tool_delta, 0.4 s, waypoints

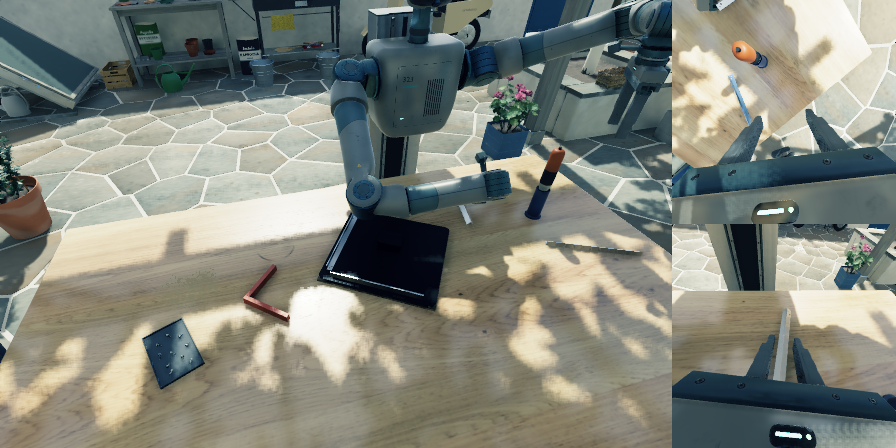R 402 701 985, 1 63 78, 100 0 -1, 34. L 757 453 925, 2 100 0, 33 0 94, 80. Base. Camera 743, -2 64 76, 100 3 0

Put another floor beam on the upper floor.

R482499515500500500500 L500500500500500500500
